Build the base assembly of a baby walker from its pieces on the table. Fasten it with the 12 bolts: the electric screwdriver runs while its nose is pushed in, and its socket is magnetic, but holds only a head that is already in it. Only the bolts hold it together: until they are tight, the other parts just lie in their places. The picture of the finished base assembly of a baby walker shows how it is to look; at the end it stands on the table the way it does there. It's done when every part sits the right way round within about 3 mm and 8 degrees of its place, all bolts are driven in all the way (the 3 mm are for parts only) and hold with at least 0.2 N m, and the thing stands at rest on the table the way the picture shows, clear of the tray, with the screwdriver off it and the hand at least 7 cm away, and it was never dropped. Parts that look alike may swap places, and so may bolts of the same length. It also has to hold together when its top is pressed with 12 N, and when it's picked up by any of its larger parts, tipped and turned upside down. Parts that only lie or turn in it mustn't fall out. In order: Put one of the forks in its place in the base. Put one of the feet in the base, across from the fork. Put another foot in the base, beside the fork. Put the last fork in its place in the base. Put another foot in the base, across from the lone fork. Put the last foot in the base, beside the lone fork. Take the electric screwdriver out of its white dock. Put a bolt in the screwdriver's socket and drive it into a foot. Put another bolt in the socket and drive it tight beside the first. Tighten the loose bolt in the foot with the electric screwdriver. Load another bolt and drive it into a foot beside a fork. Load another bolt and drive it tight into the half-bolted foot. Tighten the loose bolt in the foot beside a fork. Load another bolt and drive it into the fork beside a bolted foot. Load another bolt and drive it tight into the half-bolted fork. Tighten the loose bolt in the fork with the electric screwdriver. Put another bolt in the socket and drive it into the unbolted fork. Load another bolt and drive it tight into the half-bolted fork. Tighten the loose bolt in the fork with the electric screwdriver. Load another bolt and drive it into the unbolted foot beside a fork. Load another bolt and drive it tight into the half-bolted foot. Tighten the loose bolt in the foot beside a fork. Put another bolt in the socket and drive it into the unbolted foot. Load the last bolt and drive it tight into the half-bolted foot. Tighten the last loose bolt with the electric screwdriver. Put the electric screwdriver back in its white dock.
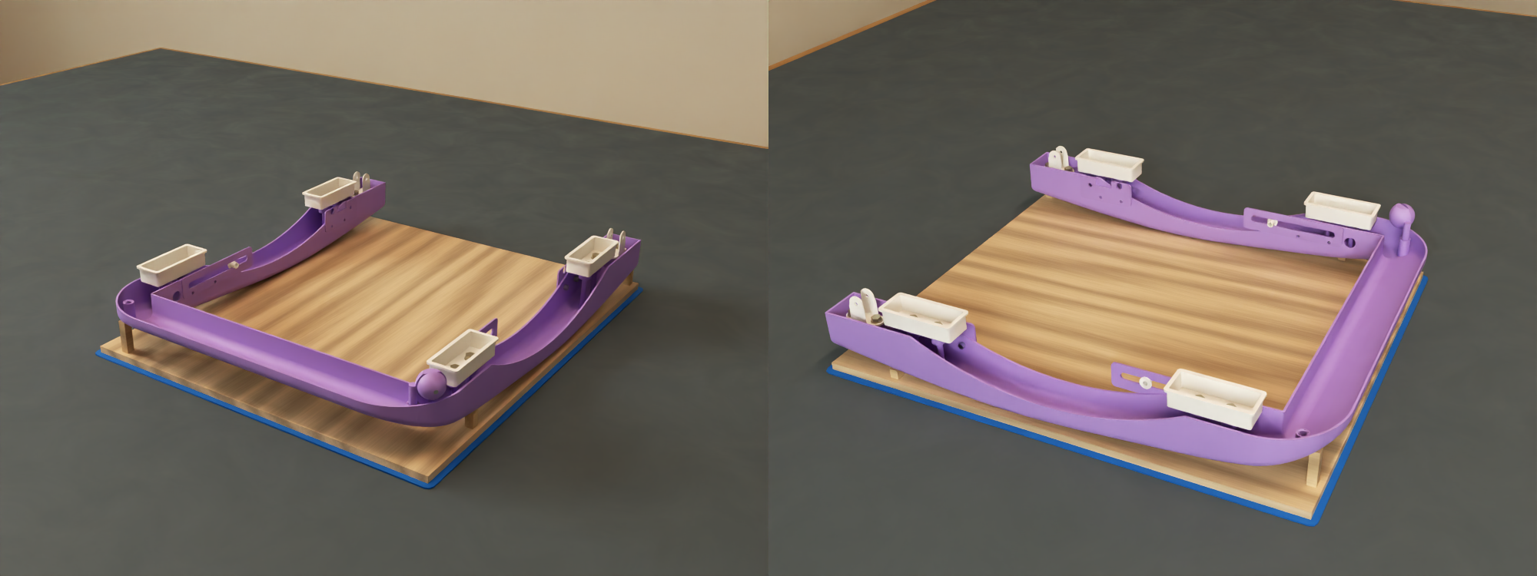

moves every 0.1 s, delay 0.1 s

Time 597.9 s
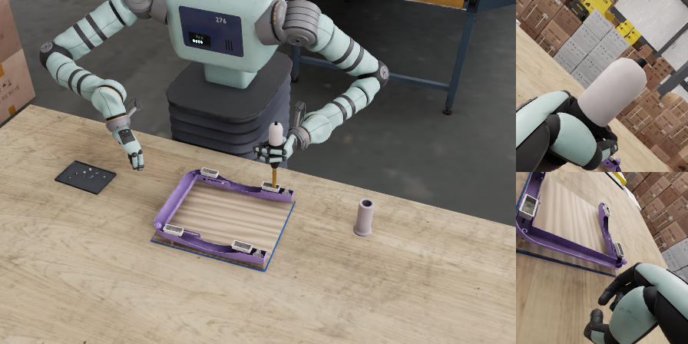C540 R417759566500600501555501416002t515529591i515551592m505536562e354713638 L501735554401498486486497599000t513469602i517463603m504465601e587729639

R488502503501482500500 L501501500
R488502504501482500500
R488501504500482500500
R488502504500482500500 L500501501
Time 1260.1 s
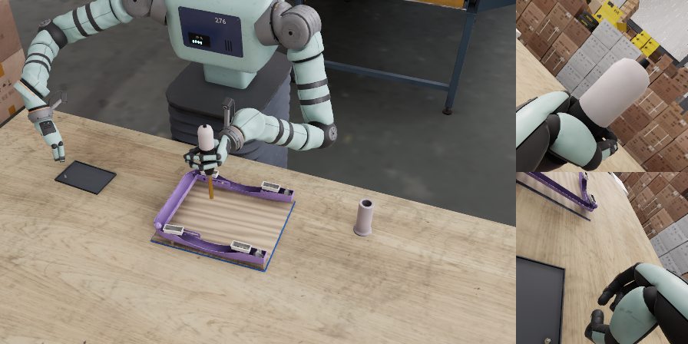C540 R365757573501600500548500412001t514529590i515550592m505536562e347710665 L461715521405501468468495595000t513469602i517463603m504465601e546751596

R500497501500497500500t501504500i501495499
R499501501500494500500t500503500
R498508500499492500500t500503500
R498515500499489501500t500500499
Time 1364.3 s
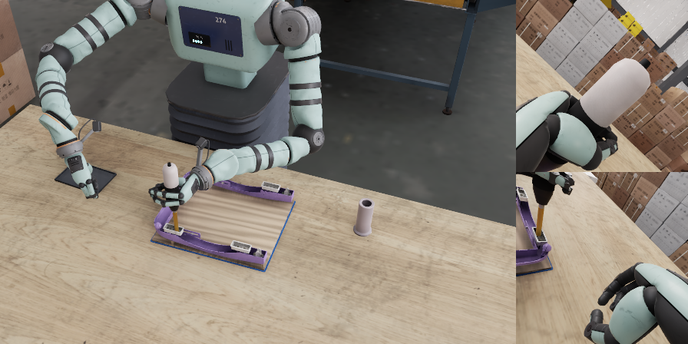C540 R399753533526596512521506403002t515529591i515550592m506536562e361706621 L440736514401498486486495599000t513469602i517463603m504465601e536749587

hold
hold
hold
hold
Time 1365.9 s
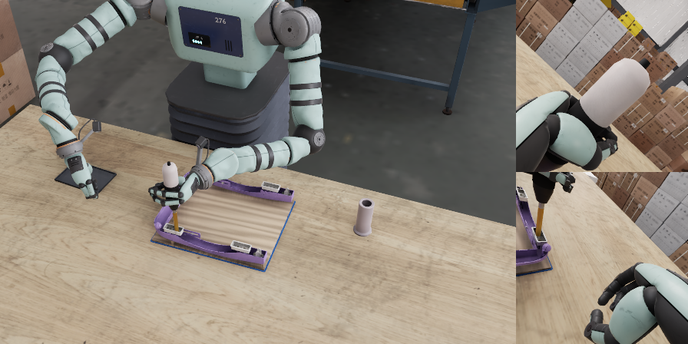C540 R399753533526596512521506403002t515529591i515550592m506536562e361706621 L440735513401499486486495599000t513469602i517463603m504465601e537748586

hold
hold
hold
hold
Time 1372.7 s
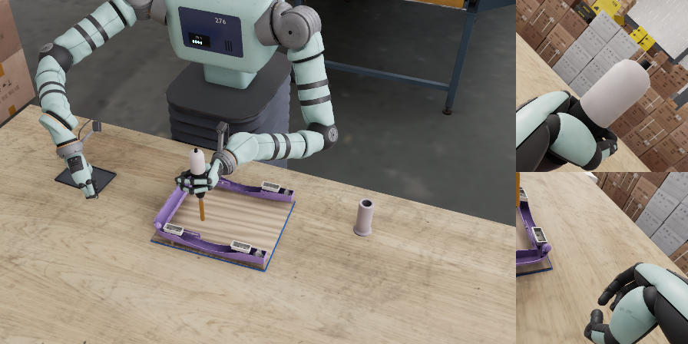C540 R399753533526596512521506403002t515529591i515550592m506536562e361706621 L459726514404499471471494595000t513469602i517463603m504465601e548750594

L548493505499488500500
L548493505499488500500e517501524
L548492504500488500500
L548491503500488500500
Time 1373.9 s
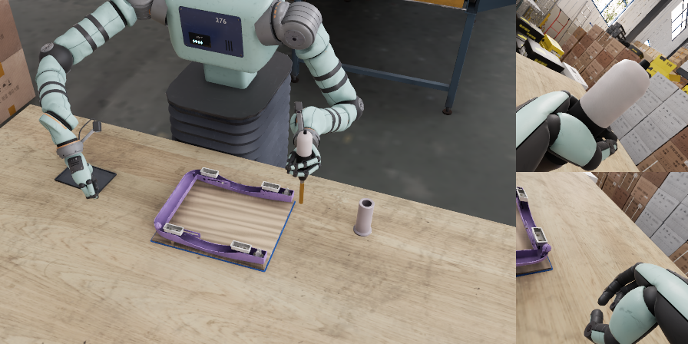C540 R399753533526596512521506403002t515529591i515550592m506536562e361706621 L524718516432499426426494567000t513469602i517463603m504465601e568747623

L548493504500488500500e498501514
L547493504500488500500
L547493504500487500500
L547493504500487500500e503497507
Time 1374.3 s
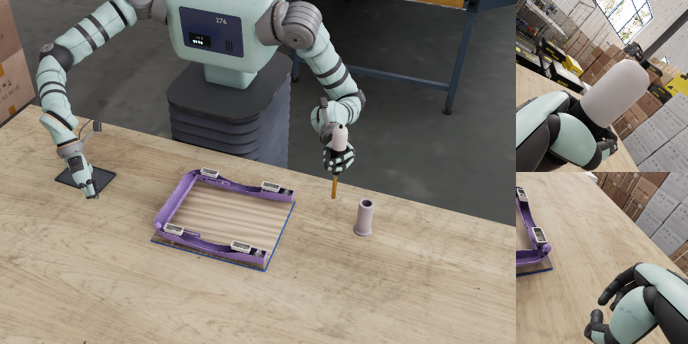C540 R399753533526596512521506403002t515529591i515550592m506536562e361706620 L546716517446499416416495554000t513469602i517463603m504465601e570746630

L541496503500489500500
L533500502500491500500
L522503502500494500500
L512505502500496499500
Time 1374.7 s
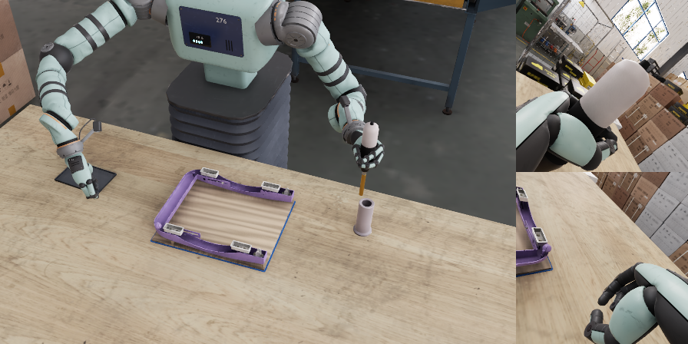C540 R399753533526596512521506403002t515529591i515550592m506536562e361706620 L564715518460498408408494540000t513469602i517463603m504465601e571745634

L505504501
L502501501
L500499501
hold
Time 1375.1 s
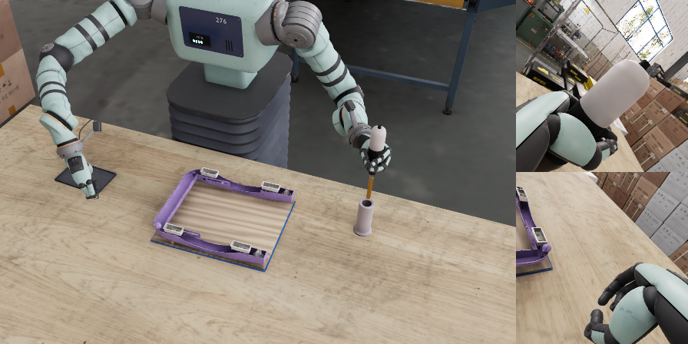C540 R399753533526596512521506403002t515529591i515550592m506536562e361706620 L568717518463498407407495537000t513469602i517463603m504465601e569746635

L499498502501500500500
hold
hold
hold
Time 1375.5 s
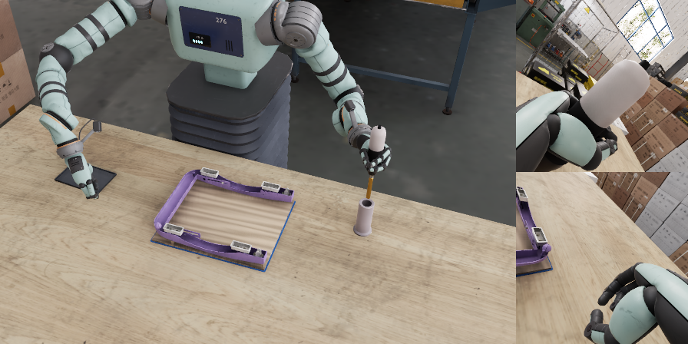C540 R399753533526596512521506403002t515529591i515550592m506536562e361706620 L567717518463499407407495537000t513469602i517463603m504465601e569746635

hold
L500498501
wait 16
L499499501500500500500e501500499
L499502501
L499506501
L500511501500500500500
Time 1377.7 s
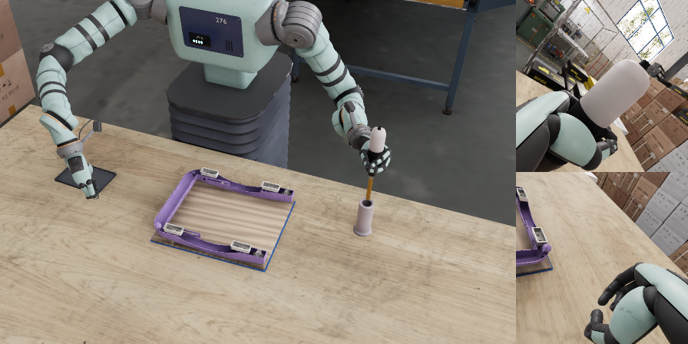C540 R399753533526596512521506403002t515529591i515550592m506536562e361706620 L567718518463498407407495537000t513469602i517463603m504465601e569746635

L500516501
L499519501500500500500e488506505
L499522501
L499523502
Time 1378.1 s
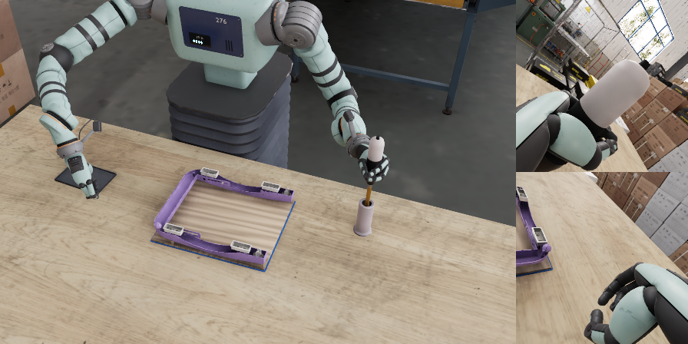C540 R399753533526596512521506403002t515529591i515550592m506536562e361706620 L567726518463498407407495537000t513469602i517463603m504465601e564748637

L500524502e486506504
L500522501
L500518501
L500513502
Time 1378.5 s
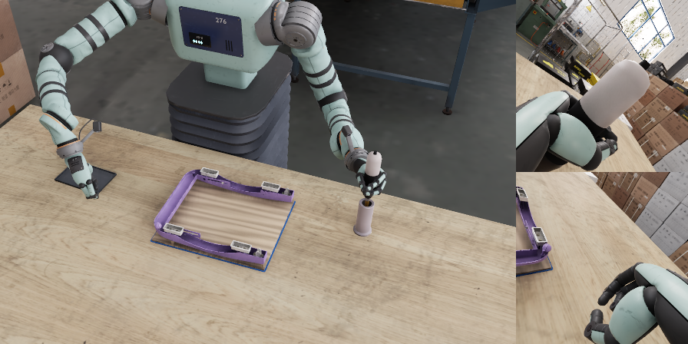C540 R399753533526596512521506403002t515529591i515550592m506536562e361706620 L567737518463498407407495537000t513469602i517463603m504465601e557751639

L500509502
L499506501
L500504501
L500502502
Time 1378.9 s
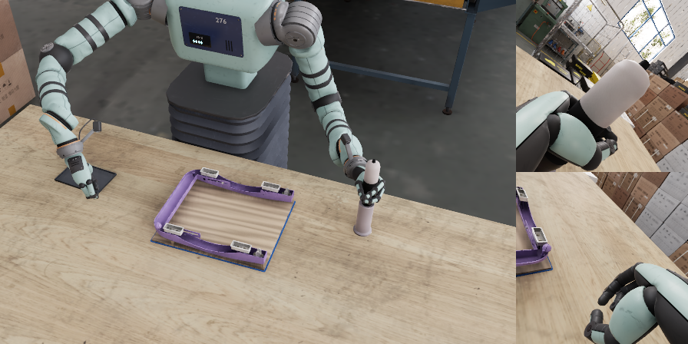C540 R399753533526596512521506403002t515529591i515550592m506536562e361706620 L567743518463498407407495537000t513469602i517463603m504465601e553753639

hold
L500499501
hold
hold
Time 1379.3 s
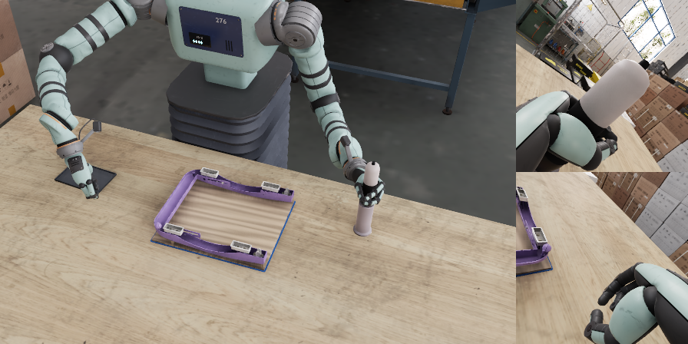C540 R399753533526596512521506403002t515529591i515550592m506536562e361706620 L567744518463498407407495537000t513469602i517463603m504465601e553753639

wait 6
L500498502500500500500t503491497i498511494
Lt500499500i500501500
Lt500501500i500499500m500499500
Lt500502500i500500499m500498500
Lt500502500i500500499m499497500
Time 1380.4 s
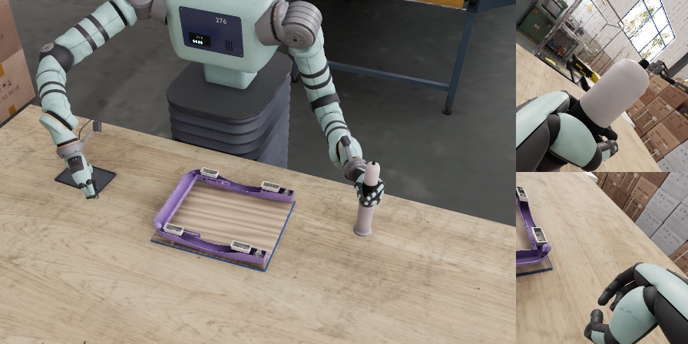C540 R399753533526596512521506403002t515529591i515550592m506536562e361706620 L567744518463497407407495537000t513470602i518460605m504465601e552753639

Lt500502500i500499499m499496500
L500498501500500500500t500510501i501484501m499488501
Lt500518502i500477501m499479504
Lt500525501i499472500m499475504
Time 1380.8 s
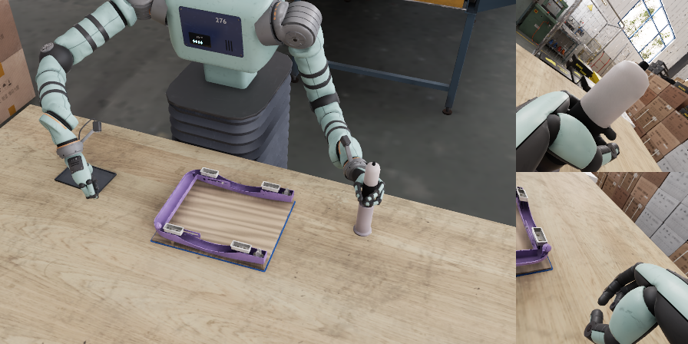C540 R399753533526596512521506403002t515529591i515550592m506536562e361706620 L567744518463497407407495537005t513475602i518456604m503459601e552753639

Lt500520501i499478500m501476503
Lt500516500i499482500m501478501
L500499501t500514499i500484501m501479500
Li500491501
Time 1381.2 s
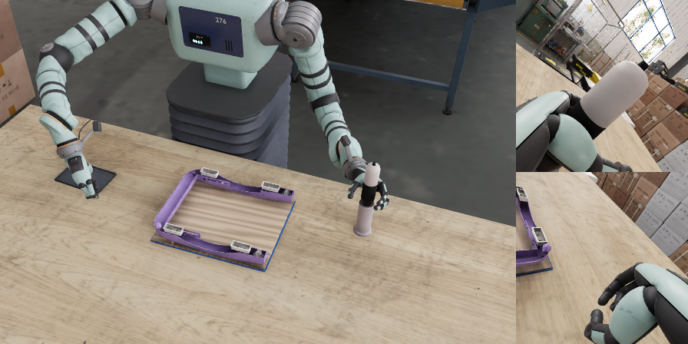C540 R399753533526596512521506403002t515529591i515550592m506536562e361706620 L567744518463497407407494537060t513500604i518426605m503429605e552753639

Lt500505500i500495500m501492500
Lt500500501
Lt500498501
L500499502i500499500
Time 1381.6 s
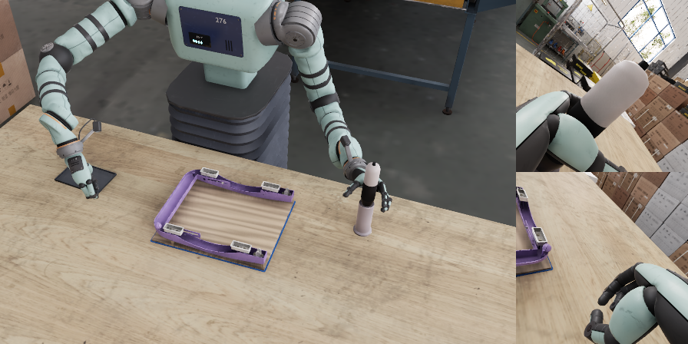C540 R399753533526596512521506403002t515529591i515550592m506536562e361706620 L567744518463497407407494537081t513509604i518415605m503415605e552753639

L501499504
L503498509
L505498515
L507499520e504494518
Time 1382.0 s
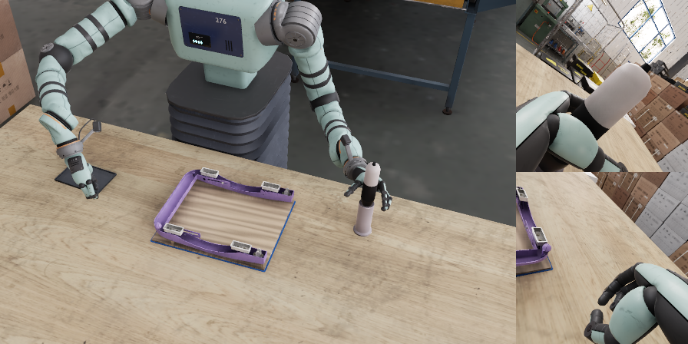C540 R399753533526596512521506403002t515529591i515550592m506536562e361706620 L568744520463498407407494537080t513507604i518414605m504414605e552752641

L509500522
L510499524
L510499525
L510499526
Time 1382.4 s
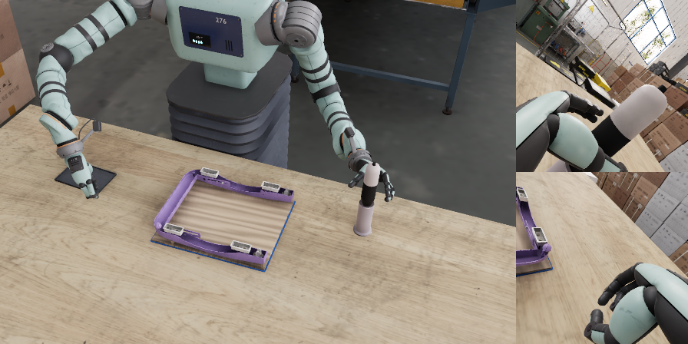C540 R399753533526596512521506403002t515529591i515550592m506536562e361706620 L572744529463498407407494537080t513507604i518414605m504414605e554749650

L510498526
L509498523
L508499519
L506499515
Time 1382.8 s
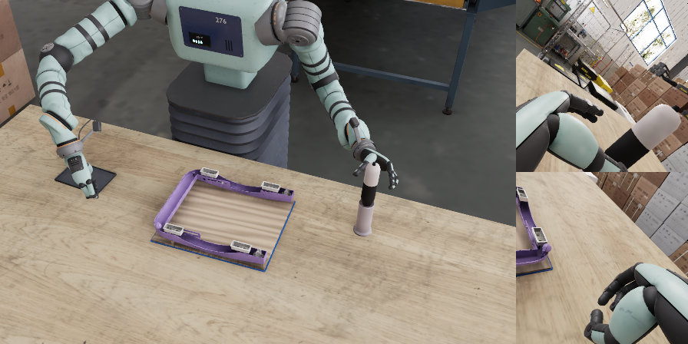C540 R399753533526596512521506403002t515529591i515550592m506536562e361706620 L576744540463498407407494537080t513507604i518414605m504414605e553745660

L504499510
L503499506
hold
hold
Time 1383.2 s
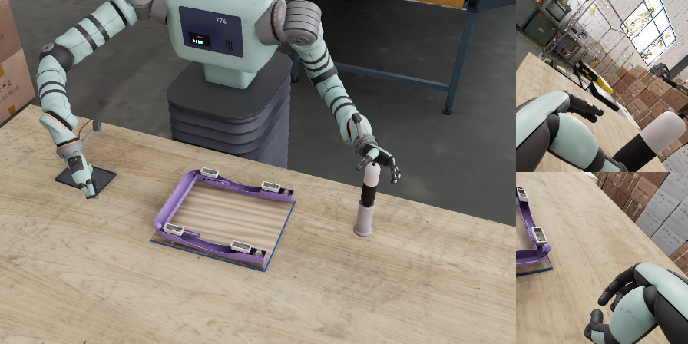C540 R399753533526596512521506403002t515529591i515550592m506536562e361706620 L578744545463497407407494537080t513507604i518414605m504414605e553743664

hold
hold
hold
hold
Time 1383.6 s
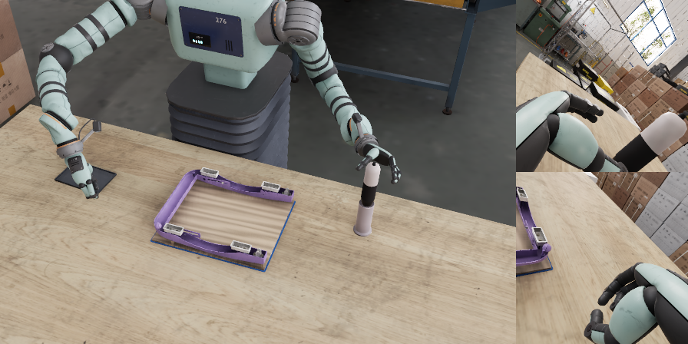C540 R399753533526596512521506403002t515529591i515550592m506536562e361706620 L578744545463497407407494537080t513507604i518414605m504414605e553743664

hold
hold
hold
hold
